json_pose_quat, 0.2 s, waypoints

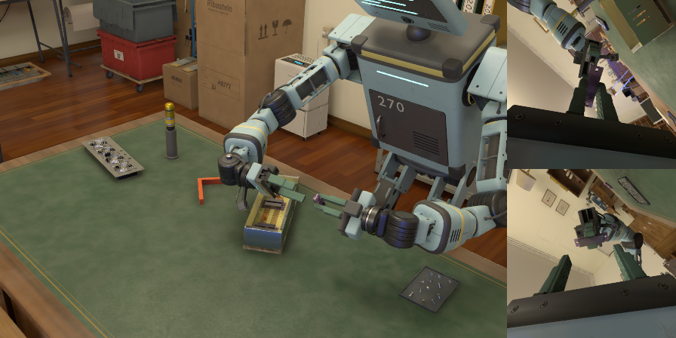R 611 2 189, -17 99 1, -64 -10 -76, 68. L 601 78 188, 18 -98 -3, 74 15 -65, 16. Base. Camera 1550 775 918, -62 -62 -48, -71 70 2
{"right": {"position": [0.611, 0.002, 0.189], "rotation": [0.644, -0.678, 0.185, 0.302], "gripper": 0.068}, "left": {"position": [0.601, 0.078, 0.188], "rotation": [0.346, 0.240, 0.676, -0.605], "gripper": 0.016}, "base": [0.000, 0.000, 0.000]}

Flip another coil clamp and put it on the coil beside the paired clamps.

{"right": {"rotation": [0.643, -0.679, 0.185, 0.302]}, "left": {"position": [0.602, 0.073, 0.190], "rotation": [0.354, 0.239, 0.666, -0.612], "gripper": 0.009}}
